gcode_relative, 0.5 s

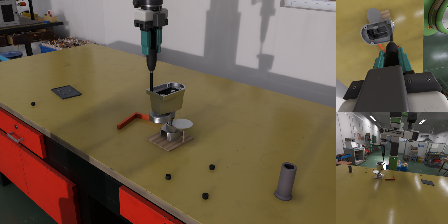R 577 -94 1094, 0 1 -100, -100 6 0, 33. Base. Camera -126 -796 1346, 67 60 -43, 67 -74 2

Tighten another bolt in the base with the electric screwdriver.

G91 G1 X0.0 Y1.0 Z-1.0 A0.0 B0.0 C0.0 S0.4
